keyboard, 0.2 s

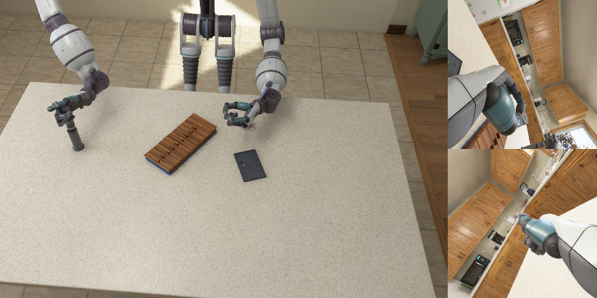R -558 1163 1071, 33 0 -94, -94 0 -33, 0, tips 71 123 96, 32 64 100, 7 61 96. L 4 1194 1164, -97 -24 -7, -5 -7 100, 0, tips 24 -49 133, 28 -64 135, 9 -54 86. Base. Camera 1376, 1 77 63, 100 -1 0

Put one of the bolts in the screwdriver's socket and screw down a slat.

R> a1 s1 index 0 0 -1 middle 0 -1 -1
